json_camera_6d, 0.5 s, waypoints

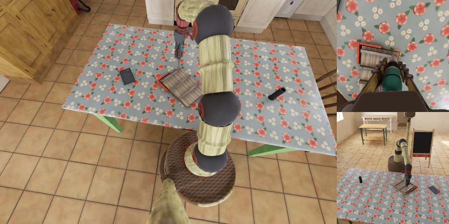R 80 -412 928, -1 40 92, 57 -75 33, 34. Base. Camera 1623, 0 -40 -92
{"arm": {"position": [0.080, -0.412, 0.928], "rotation": [-0.820, -0.527, 0.225, 0.573, -0.748, 0.335], "gripper": 0.034}, "base": [0.000, 0.000, 0.000]}

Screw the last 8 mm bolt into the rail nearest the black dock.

{"arm": {"position": [0.083, -0.412, 0.928], "rotation": [-0.820, -0.526, 0.226, 0.573, -0.749, 0.334], "gripper": 0.001}, "base": [0.000, 0.000, 0.000]}
